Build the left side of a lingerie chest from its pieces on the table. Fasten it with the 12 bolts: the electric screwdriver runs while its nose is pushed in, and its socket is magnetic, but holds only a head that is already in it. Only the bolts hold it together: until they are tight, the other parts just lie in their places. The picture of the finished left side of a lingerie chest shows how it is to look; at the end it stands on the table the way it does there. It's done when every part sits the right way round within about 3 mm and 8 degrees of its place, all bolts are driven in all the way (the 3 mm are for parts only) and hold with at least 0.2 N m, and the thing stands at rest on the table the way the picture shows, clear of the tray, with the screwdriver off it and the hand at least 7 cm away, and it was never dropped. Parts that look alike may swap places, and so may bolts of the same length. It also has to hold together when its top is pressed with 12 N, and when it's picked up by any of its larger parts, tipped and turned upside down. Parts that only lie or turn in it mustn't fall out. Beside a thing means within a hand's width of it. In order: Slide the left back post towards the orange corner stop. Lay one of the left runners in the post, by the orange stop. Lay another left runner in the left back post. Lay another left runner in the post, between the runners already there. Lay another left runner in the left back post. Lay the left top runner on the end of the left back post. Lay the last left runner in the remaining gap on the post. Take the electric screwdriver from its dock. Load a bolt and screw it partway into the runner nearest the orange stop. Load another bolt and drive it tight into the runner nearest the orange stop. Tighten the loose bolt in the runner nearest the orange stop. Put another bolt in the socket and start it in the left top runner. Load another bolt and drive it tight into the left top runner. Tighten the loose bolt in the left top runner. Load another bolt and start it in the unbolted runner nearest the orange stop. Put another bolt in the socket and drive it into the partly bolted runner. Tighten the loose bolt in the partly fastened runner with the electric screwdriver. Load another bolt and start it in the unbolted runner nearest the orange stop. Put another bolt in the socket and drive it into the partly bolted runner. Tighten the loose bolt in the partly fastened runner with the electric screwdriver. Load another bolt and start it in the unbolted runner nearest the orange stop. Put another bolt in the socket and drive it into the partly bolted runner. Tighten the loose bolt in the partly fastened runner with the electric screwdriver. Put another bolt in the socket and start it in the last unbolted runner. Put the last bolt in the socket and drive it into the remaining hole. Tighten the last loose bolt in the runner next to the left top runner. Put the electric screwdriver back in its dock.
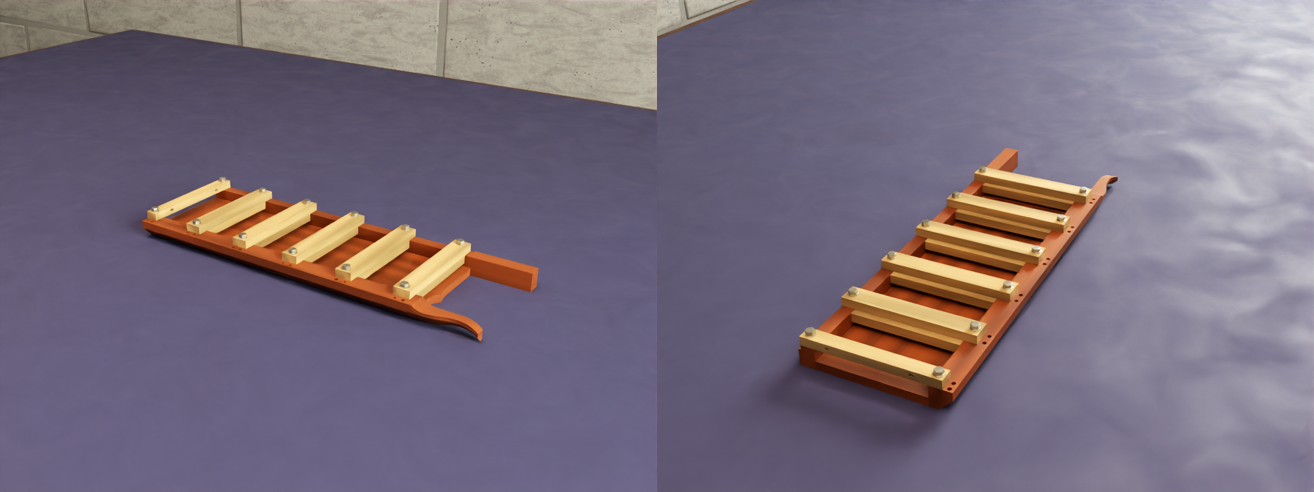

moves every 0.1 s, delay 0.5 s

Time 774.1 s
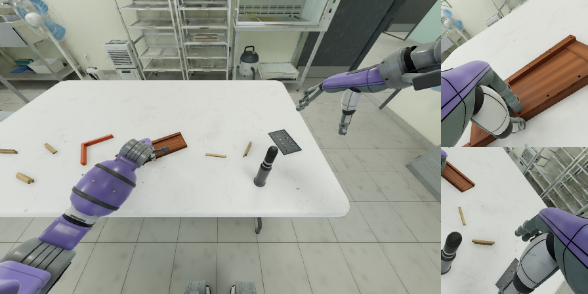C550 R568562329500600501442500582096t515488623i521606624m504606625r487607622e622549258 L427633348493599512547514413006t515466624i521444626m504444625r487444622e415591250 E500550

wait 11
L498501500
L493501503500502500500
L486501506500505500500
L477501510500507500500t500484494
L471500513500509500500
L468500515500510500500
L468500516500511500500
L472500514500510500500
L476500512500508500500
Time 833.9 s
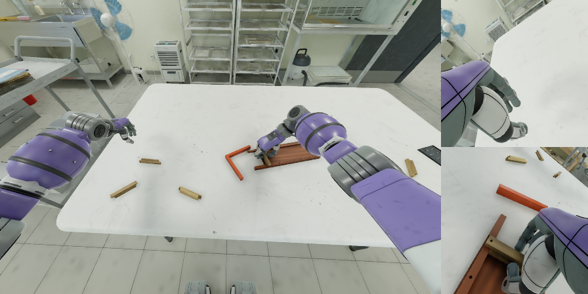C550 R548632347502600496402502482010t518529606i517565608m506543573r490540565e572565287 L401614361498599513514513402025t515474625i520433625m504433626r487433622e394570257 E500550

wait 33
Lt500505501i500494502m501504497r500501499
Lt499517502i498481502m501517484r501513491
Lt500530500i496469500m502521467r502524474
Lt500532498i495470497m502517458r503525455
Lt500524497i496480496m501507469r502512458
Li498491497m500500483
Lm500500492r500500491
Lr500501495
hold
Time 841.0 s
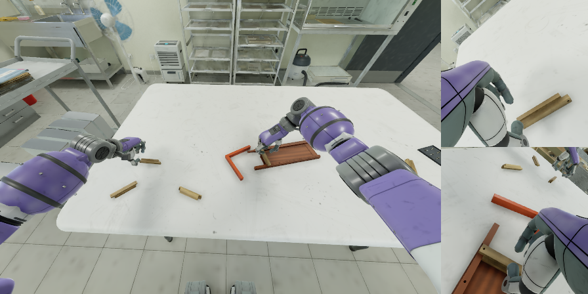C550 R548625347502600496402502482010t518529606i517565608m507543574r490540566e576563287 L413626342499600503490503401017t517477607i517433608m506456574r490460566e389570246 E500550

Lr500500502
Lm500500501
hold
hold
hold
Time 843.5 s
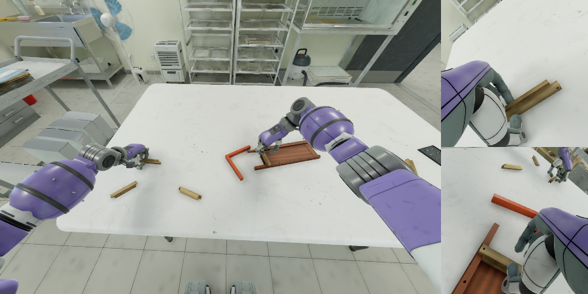C550 R548625347502600496402502482010t518529606i517565608m507543574r490540566e576563287 L414634342500600504490504401006t518468607i518438608m506457574r490460566e391573245 E500550

Lt501496497i501504496m500500497r500500497
Lt501494497i501506497
L500499499t501495498m500500497r500500497
L499497499t500495498i501506498m500500497r500500497
L499496500m500500497
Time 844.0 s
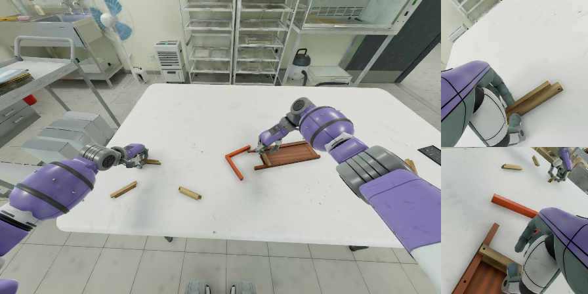C550 R548625347502600496402502482010t518529606i517565608m507543574r490540566e576563287 L414634342500600504490504401003t517468607i518442608m506457574r490460566e391573245 E500550

L500496500m500500497r500500497
L501494500m500500497r500500497
L501492500i501506496m500500497
L500491501m500500497r500499497
L500491501m500500497
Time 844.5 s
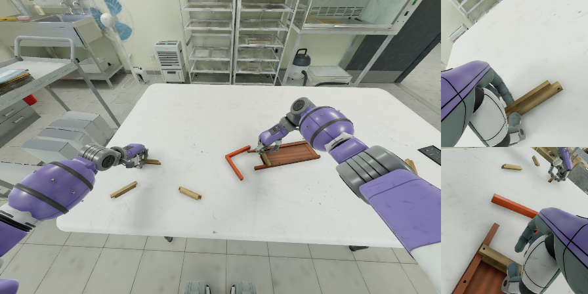C550 R548625347502600496402502482010t518529606i517565608m507543574r490540566e576563287 L413633341500600504490504401002t518466606i518443608m506456570r490460562e390572245 E500550

L500494500
Lm500499498r500499499
L500500500
Lm500499499r500498499
hold
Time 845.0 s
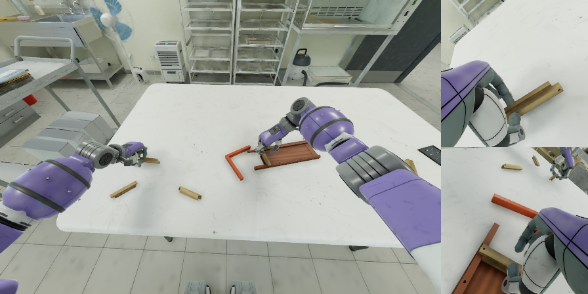C550 R548625347502600496402502482010t518529606i517565608m507543574r490540566e576563287 L413629342500600504490504401002t517466606i518443608m506456565r490459558e389571245 E500550

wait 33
Rt500498504i499503505
Rt501488513i498514514
Rt502473517i497530516
Rt499468514i499534510
Rt499472505i500522502
Rt497484499i501511498
Rt498492498
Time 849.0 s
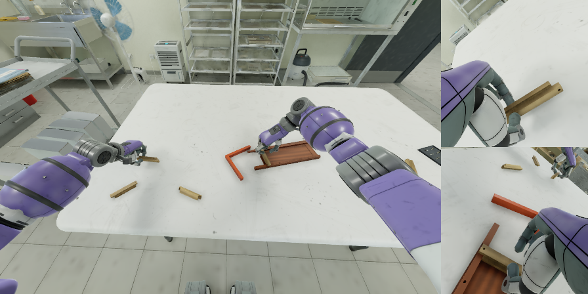C550 R548625347502600496402502482012t518528609i517567611m507543574r490540566e576563287 L413628342500600504490504401002t517466606i518443608m506455563r490457556e389571245 E500550

Rt498496499
hold
hold
hold
Li502507496
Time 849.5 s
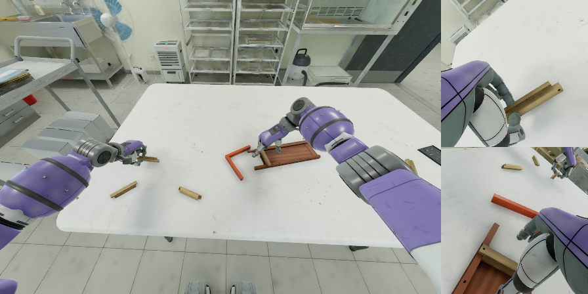C550 R548625347502600496402502482066t517491624i515600625m506543574r490540566e576563287 L413628342500600504490504401002t517466606i518443608m506455563r490457556e389571245 E500550

hold
hold
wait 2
Li500507496
hold
hold
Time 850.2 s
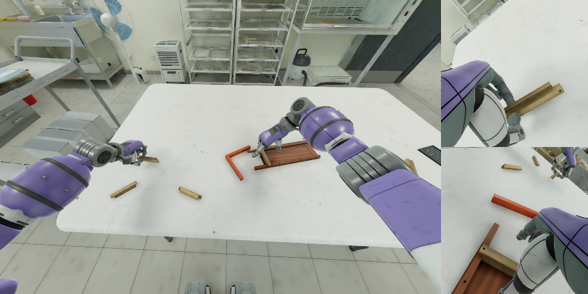C550 R548625347502600496402502482070t515488623i515601625m506543574r490540566e576563287 L413628342500600504490504401002t517466606i520443608m506455563r490457556e389571245 E500550

hold
hold
hold
hold
hold
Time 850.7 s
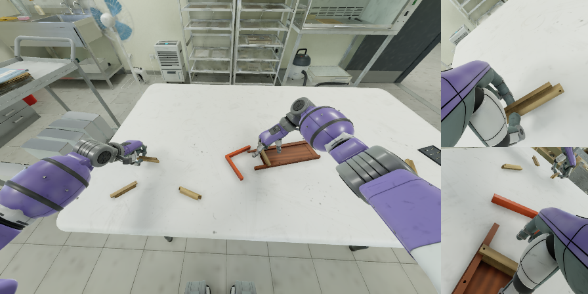C550 R548625347502600496402502482070t515488623i515601625m506543574r490540566e576563287 L413628342500600504490504401002t517466606i518443608m506455563r490457556e389571245 E500550

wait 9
Rt500502500i500499500 L500499500
R496497497502503499500t500507501i500494500e513503492 L500491499500500499500
R491494492504506498500t500512501i500490500 L501481499499500497500
R486491485507510497500t500515501 L509473497498502494500
R482489481510513496500t500514500i500491499 L519469495498503490500t500495498
R481486480511514496500t500513500i500489500 L529472491497504487500
R480484481512514496500t500513500i500488500 L536476489496504486500
R479484480514514496500t500513500i500487500 L542481488496504485500
R479486479514513497500t500511500i500488500 L544485488497504485500
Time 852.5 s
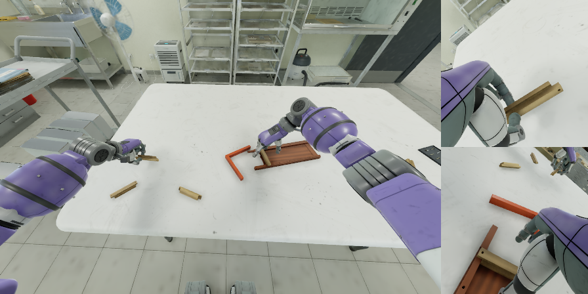C550 R546626346505600499401505489056t515497624i515592626m506543574r490540566e584569281 L415626344503600503489503401002t517466606i518443608m506455563r490457556e387571247 E500550

R480487478514513497500t500509500i500495500 L544487487497505485500
R480487477515512497500t500503500i500495500 L545486486497505485500e504505502
R479486476516511497500t500502500 L546486486496504485500
R479485477517510497500t500499500i500498500 L545487487497504486500
R478484478518509498500t500505499i500494499m500500498r500500498 L546487486497504486500
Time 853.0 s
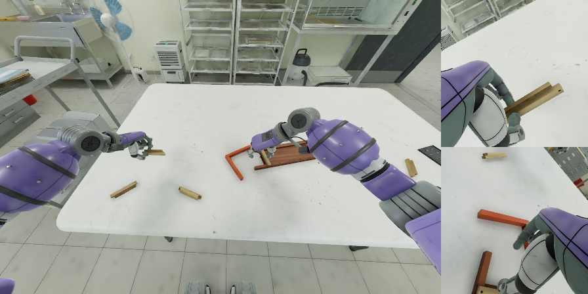C550 R536616336515597519402513515028t515517624i515576625m506543574r490540566e596570266 L432611336526596497483501401002t517466606i518443608m506455563r490457556e387567245 E500550

R477483478518508498500t500506499i500493499m500500497r500500497 L544487486497504486500
R477484478518508499500t500506499m500500497 L541487487497504487500
R475485479519507500500t500499501i500503501m500500502r500500502 L539489487498504488500
R474486480520505501500m500500502 L535489489499503490500
R474486481520504502500 L529491492499503492500
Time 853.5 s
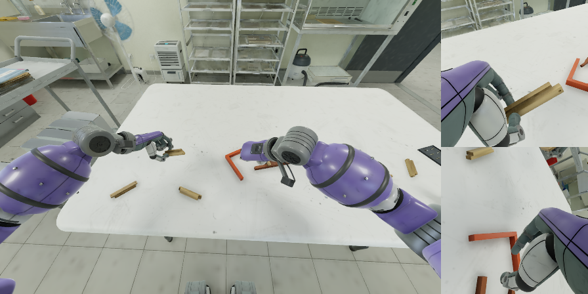C550 R526608325526587542408510538019t515522624i515570625m507543574r490540566e597576258 L457603329549586489476501403002t517466606i518443608m506455563r490457556e390572246 E500550

R473487480520504503500m500500501 L524491494499502493500
R473487481519503504500 L518493495499501495500
R472487482519502506500 L511496497
R472487483519501507500 L504498499
R474488485519501508500e483511482
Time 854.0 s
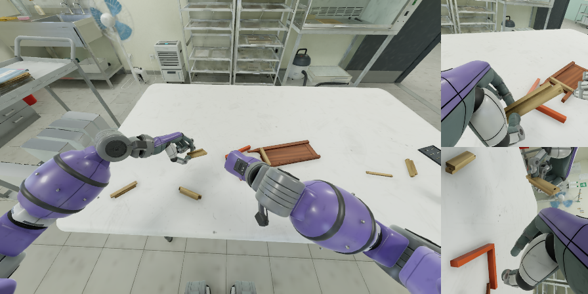C550 R513599315532569565413494549015t515525625i515568626m507543573r490540566e586589250 L478597322565574482470503405002t517466606i518443608m506455563r490457556e397578248 E500550

R476489487519500509500
R478490491518499510500 L500500500
R479491494516499511500
R482492499515499512500
R485494502514499512500
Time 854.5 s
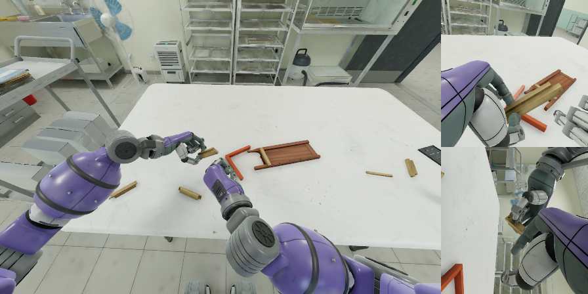C550 R499591306529548583417469547016t515525625i515569626m507543574r490540566e574598239 L484594320569570480469504405002t517466606i518443608m506455563r490457556e399580249 E500550

R490496505513498511500
R494499508510498510500
R498501511507499508500
R501502512504500505500e501497512
R502501509502500502500
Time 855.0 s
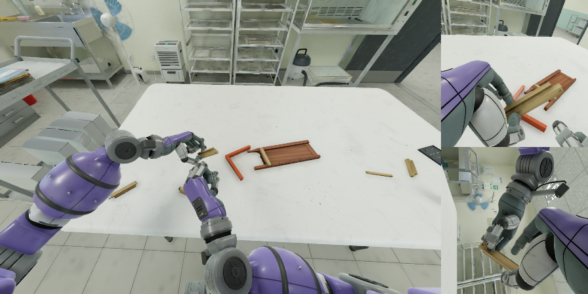C550 R489585303522529593425444535016t515525625i515569626m507543574r490540566e569600235 L484594320569570481469504405002t517466606i518443608m506455563r490457556e399580249 E500550

hold
hold
hold
hold
hold
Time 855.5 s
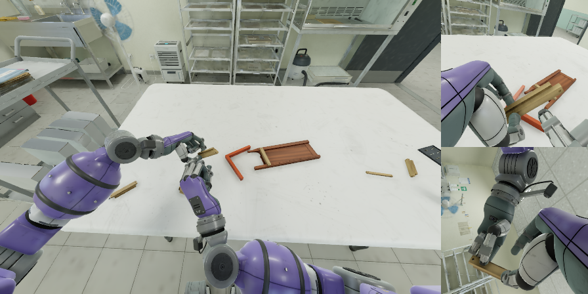C550 R486584307516516597435428523016t515525625i515569626m507543574r490540566e568600238 L484594320569570481469504405002t517466606i518443608m506455563r490457556e399580249 E500550

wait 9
R500501501
R500502506
R501503513501500501500
R502504518
R503504518
R503502515
R502502511
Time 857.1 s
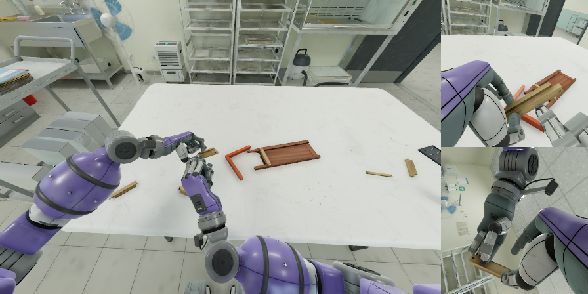C550 R486585308516516597435427523016t515525625i515569626m507543574r490540566e569599240 L484594320569570481469504405002t517466606i518443608m506455563r490457556e399580249 E500550

R501501507
hold
hold
hold
hold
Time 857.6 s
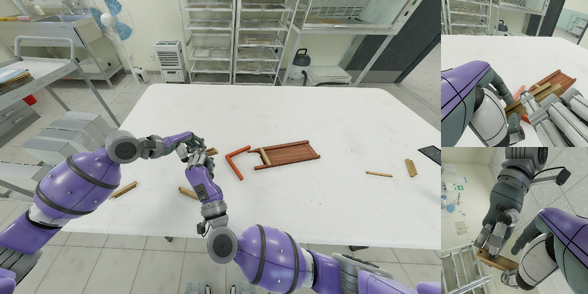C550 R487586316516515598436427522016t515525625i515569626m507543574r490540566e569598244 L484594320569570481469504405002t517466606i518443608m506455563r490457556e399580249 E500550

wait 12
Lt499495497
hold
hold
Lt500496498
hold
hold
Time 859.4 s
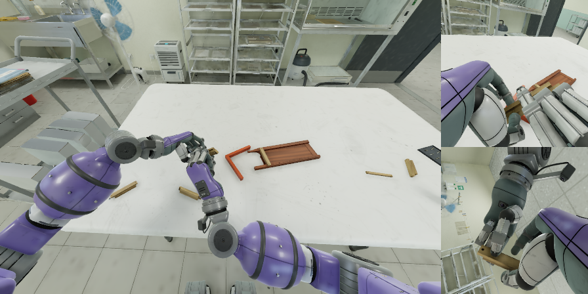C550 R487586318516515598436427522016t515525625i515569626m507543574r490540566e569598244 L484594320569570481469504405002t517466606i518443608m506455563r490457556e399580249 E500550

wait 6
Lt501496498
hold
hold
hold
hold
hold
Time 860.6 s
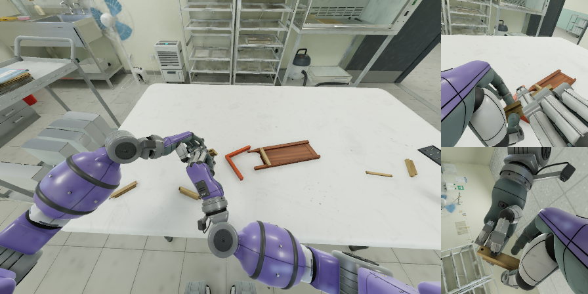C550 R487586318516515598436427522016t515525625i515569626m507543574r490540566e569598244 L484594320569570481469504405002t516466606i518443608m506455563r490457556e399580249 E500550

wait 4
R500500500500501499500t500503500i500498500
Rt500507500i500494500
Ri500494500
Rt500506500i500493500
Rt500506500i501493500
Rt500500499i501493500
Rt500505498i500495498
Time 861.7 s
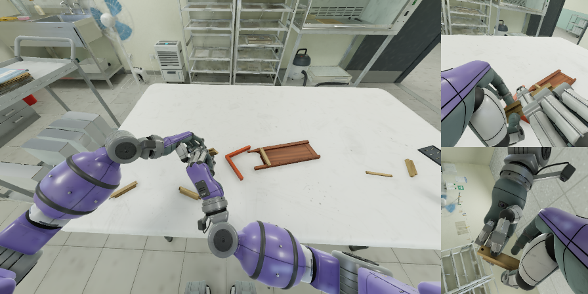C550 R487586318517515597435427522015t515526625i515568626m507543574r490540566e568598244 L484594320569570481469504405002t517466606i518443608m506455563r490457556e399580249 E500550

Rt501509497i501491497m500500498r500500498
Rt501515496i502489496m500500497r500500497
Ri502489496
Ri502488496m500500497r500500497
R500500499m500500497r500500497
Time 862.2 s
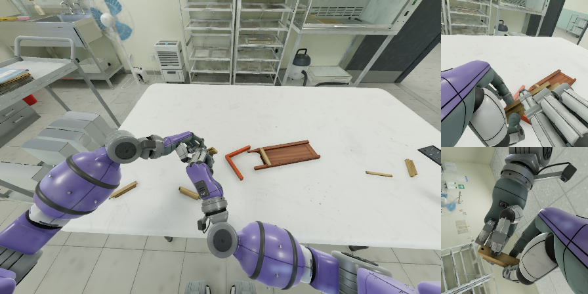C550 R487586318517515597435427523007t515530625i516561627m507543574r490540566e568598244 L484594320569570481469504405002t517466606i518443608m506455563r490457556e399580249 E500550

Rm500500497
Rm500500497r500500497
R500500500m500500497
Rm500500497r500501497
Rm500500497
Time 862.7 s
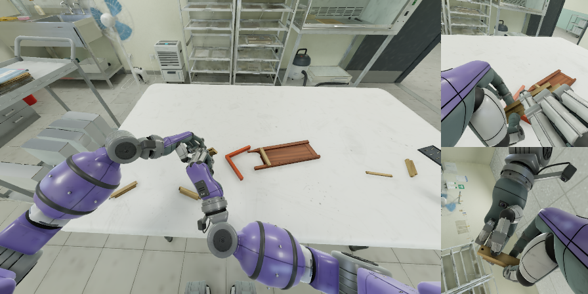C550 R487586318517515597435427523005t515532624i516560626m507543570r490540562e568598244 L484594320569570481469504405002t517466606i518443608m506455563r490457556e399580249 E500550

Rm500500497r500501498
Rm500501498r500501498
hold
Rm500501499r500501499
hold
